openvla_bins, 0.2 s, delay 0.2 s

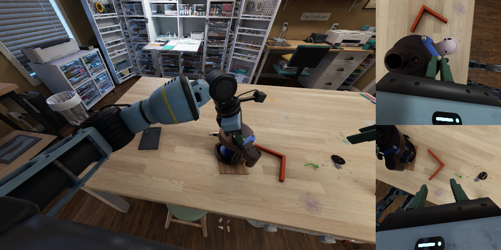R 450 25 323, -16 42 89, 91 -30 30, 56. L 182 46 434, 48 71 51, -28 67 -69, 11. Base. Head 10 45. Camera 518, 0 -71 -70

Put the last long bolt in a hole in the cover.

128 128 128 128 128 128 130 128 128 128 128 128 128 59 128 128 128 128 128
